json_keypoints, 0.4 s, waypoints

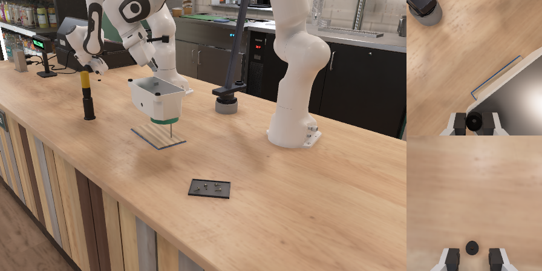R 176 -799 48, -50 -6 -87, -12 99 0, 30. L 330 -83 235, -38 36 -86, 71 71 -2, 16. Camera 1115 959 547, -65 -64 -42, -71 70 2
{"right": {"points": [236.1, -791.5, 151.8, 179.4, -823.9, 48.1, 173.3, -774.6, 47.9]}, "left": {"points": [375.4, -125.6, 338.0, 342.9, -70.3, 235.1, 317.5, -95.7, 235.7]}}

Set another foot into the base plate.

{"right": {"points": [236.2, -791.4, 151.8, 179.6, -824.0, 48.2, 173.4, -774.7, 47.9]}, "left": {"points": [375.4, -131.4, 328.0, 337.3, -81.7, 225.2, 323.1, -95.8, 225.6]}}
